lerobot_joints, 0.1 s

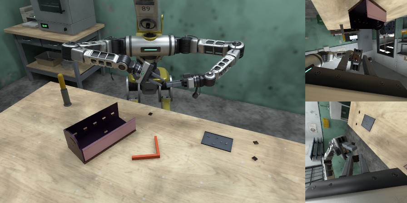R joints 106 44 -101 120 -62 25 50, 388 36 255, 11 87 -48, 29 -49 -82, 18. L joints 101 64 -113 114 3 42 56, 389 76 239, -3 -99 -14, 93 -7 36, 39. Torso joints 324. Base. Camera 1364 -76 824, -82 6 -58, 7 100 1
{"right_j1.pos": 106.4, "right_j2.pos": 44.5, "right_j3.pos": -100.9, "right_j4.pos": 120.4, "right_j5.pos": -61.9, "right_j6.pos": 24.6, "right_j7.pos": 49.7, "right_grip.pos": 17, "left_j1.pos": 101.2, "left_j2.pos": 63.7, "left_j3.pos": -113.4, "left_j4.pos": 113.8, "left_j5.pos": 3.2, "left_j6.pos": 42.0, "left_j7.pos": 56.3, "left_grip.pos": 35, "t1.pos": 324.5, "forward.pos": 0.0, "left.pos": 0.0, "turn_left.pos": 0.0}

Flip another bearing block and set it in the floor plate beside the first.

{"right_j1.pos": 106.5, "right_j2.pos": 47.8, "right_j3.pos": -100.2, "right_j4.pos": 119.4, "right_j5.pos": -58.5, "right_j6.pos": 31.3, "right_j7.pos": 43.5, "right_grip.pos": 0, "left_j1.pos": 106.5, "left_j2.pos": 65.3, "left_j3.pos": -117.3, "left_j4.pos": 112.6, "left_j5.pos": -1.3, "left_j6.pos": 44.9, "left_j7.pos": 60.7, "left_grip.pos": 35, "t1.pos": 323.3, "forward.pos": -0.2, "left.pos": 0.0, "turn_left.pos": 0.0}
